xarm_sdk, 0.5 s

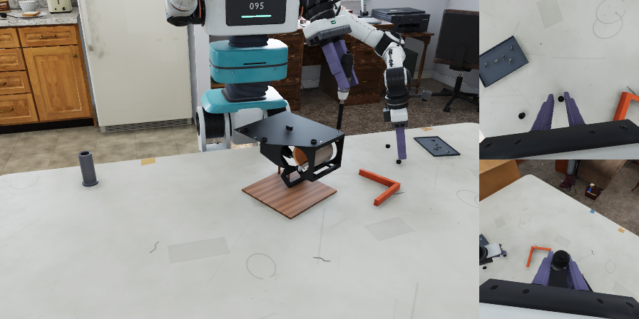R 600 119 339, 47 28 -84, 51 -86 0, 30. L 461 420 37, 11 21 -97, 87 -49 -1, 27. Base. Camera 1528 -378 659, -86 20 -47, 23 97 0
right.set_servo_cartesian([599.5, 119.4, 339.3, -179.9, -32.9, 30.7])
right.set_gripper_position(198)
left.set_servo_cartesian([461.2, 419.9, 36.8, -179.6, -13.9, 60.8])
left.set_gripper_position(178)
base.move(0.0, 0.0, 0.0)

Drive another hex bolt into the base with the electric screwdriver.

right.set_servo_cartesian([597.8, 120.8, 332.1, -179.8, -32.9, 30.8])
right.set_gripper_position(6)
left.set_servo_cartesian([461.1, 419.9, 36.9, -179.6, -13.9, 60.8])
